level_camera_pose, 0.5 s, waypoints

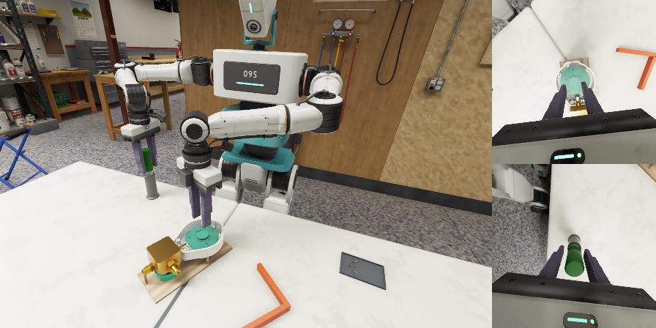R -344 405 746, 0 100 0, -34 0 -94, 50. L -104 420 491, 0 100 0, 70 0 -72, 38. Base. Camera 540, 2 45 89, 100 -4 0
R414601437500600500466500406050 L474605373500600500570500428038 B500500500

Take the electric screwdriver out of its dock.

R414601437500600500466500406009
